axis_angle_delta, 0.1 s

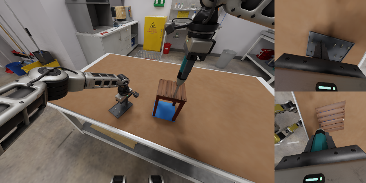R 420 -178 341, 0 -1 -100, 96 -28 0, 34. L 522 81 15, 0 0 -100, -79 61 0, 2. Base. Head 0 44. Camera 121 0 529, 72 0 -70, 0 -100 0

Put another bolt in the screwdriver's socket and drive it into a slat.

right position: 0.0 0.1 -0.5; rotation: 0.99 0.14 0.03 0.6; gripper: 0.1
left position: 0.1 0.0 0.7; rotation: 0.04 0.93 0.37 0.1; gripper: 0.0
base: 0.0 0.0 0.0
